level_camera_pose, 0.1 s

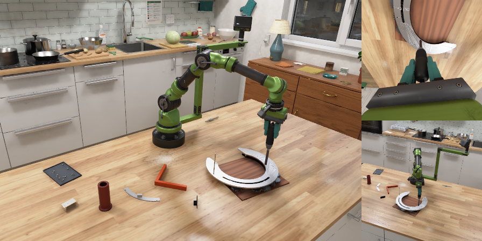R 396 559 1104, 9 99 12, -80 0 60, 30. Camera 747, 1 42 91, 100 -3 0
R599640526509599512420500560030

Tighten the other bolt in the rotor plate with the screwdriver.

R599641526509599512420500560000
